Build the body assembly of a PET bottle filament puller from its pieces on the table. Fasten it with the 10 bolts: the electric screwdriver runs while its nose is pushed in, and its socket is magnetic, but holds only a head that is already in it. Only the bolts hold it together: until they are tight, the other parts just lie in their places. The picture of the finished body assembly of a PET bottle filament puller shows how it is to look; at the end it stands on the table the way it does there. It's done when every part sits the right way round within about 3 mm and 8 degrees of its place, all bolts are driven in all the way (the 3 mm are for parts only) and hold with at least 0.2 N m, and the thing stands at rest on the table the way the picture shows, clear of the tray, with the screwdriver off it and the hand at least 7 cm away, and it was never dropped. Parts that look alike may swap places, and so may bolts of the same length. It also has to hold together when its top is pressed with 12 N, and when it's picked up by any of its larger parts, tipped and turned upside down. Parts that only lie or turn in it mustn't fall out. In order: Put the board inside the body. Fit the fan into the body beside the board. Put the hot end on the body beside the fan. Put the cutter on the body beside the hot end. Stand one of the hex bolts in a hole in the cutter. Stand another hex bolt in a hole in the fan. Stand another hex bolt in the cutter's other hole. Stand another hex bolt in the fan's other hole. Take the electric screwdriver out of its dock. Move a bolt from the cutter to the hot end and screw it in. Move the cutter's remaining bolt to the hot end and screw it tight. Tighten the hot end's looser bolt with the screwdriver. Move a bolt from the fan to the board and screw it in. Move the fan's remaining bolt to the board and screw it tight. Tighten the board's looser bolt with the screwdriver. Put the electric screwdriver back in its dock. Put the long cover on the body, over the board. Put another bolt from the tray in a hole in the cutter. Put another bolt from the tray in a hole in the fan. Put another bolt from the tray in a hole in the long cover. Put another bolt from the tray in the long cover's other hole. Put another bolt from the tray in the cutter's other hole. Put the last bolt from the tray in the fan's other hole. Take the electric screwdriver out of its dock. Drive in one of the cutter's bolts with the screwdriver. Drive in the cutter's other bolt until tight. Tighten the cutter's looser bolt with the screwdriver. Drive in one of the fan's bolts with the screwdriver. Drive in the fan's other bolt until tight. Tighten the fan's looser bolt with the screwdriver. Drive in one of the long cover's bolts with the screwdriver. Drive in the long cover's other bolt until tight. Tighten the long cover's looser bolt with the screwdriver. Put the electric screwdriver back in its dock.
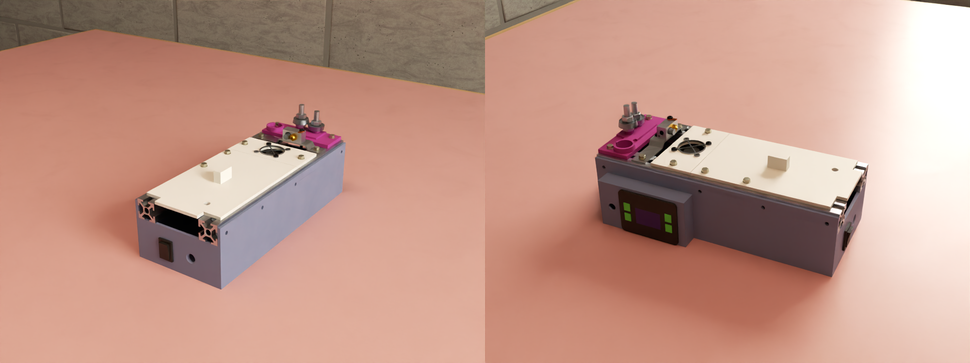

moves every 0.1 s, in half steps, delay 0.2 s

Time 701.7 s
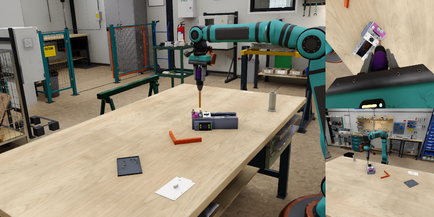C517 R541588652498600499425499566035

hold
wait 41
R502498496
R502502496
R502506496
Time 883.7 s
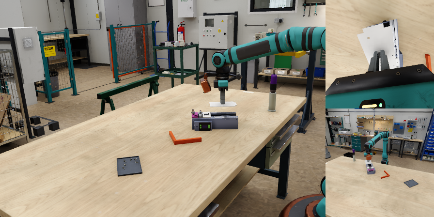C517 R571619644501600500492500400007

R501534494
hold
hold
hold
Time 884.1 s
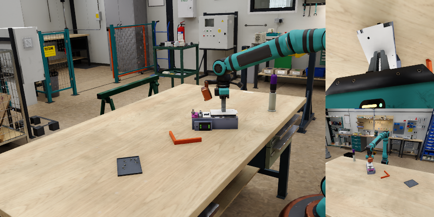C517 R571628640502600500492500400007

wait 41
R502504498
R502510498498498500500
R500512498
R500510498
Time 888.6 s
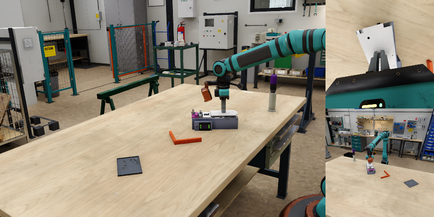C517 R571629640501600500492500400007

hold
R500502496
hold
R500500498
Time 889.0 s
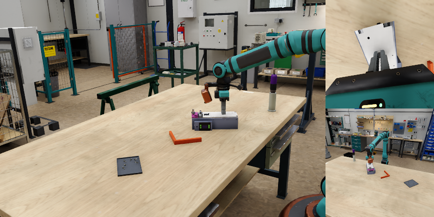C517 R571631640501600499493499400007

hold
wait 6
R502500498500500500517
hold
hold
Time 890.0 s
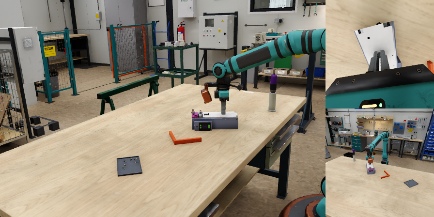C517 R571631640501600499493499400007

hold
R500492498
R500476498
R500462498
R502458498
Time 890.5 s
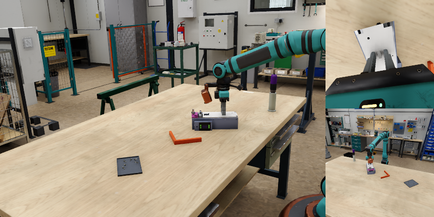C517 R571631640501600499493499400024

R502464498
hold
hold
R500496498
